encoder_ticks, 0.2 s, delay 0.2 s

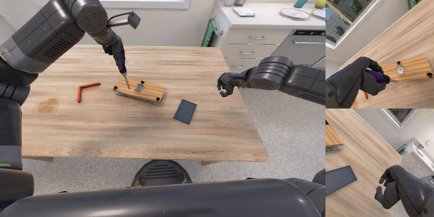R joints 112 76 -110 129 59 -64 61, 433 -299 163, 0 0 -100, 100 0 0, 1, tips 17 35 106, 18 59 107, 6 43 74, -10 40 66, -21 39 60. L joints 92 36 -65 104 61 -102 61, 522 145 274, -7 5 -100, -100 -5 7, 23, tips 15 -26 124, 23 -63 125, 6 -64 125, -10 -43 56, -22 -42 51. Torso joints 246. Base. Head -3 53. Camera 106 -5 561, 53 -3 -84, -6 -100 0
3320,2918,799,3517,2722,1317,2740,1,17,35,106,18,59,107,6,43,74,-10,40,66,-21,39,60,3092,2453,1308,3234,2740,892,2737,23,15,-26,124,23,-63,125,6,-64,125,-10,-43,56,-22,-42,51,246,0,0,2048,2010,2649

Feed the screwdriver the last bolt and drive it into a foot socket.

3318,2919,798,3518,2720,1318,2741,1,18,35,106,18,59,107,6,43,73,-10,40,65,-21,39,60,3086,2373,1282,3042,2701,1007,2646,8,17,-51,116,21,-51,120,6,-55,121,-10,-43,56,-21,-41,51,247,0,0,2048,2009,2649
